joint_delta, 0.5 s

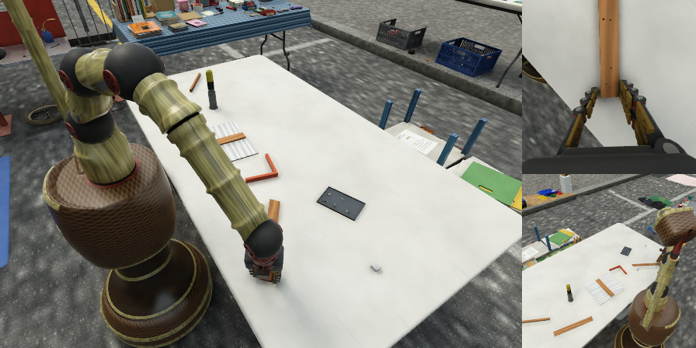R joints 69 33 31 72 16 53 47, 307 -561 29, 15 21 -97, 80 -60 0, 47. Torso joints 152. Base. Camera 72 -932 814, 38 63 -68, 85 -52 -1

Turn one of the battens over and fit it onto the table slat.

R500487495505498512504501 B500500500
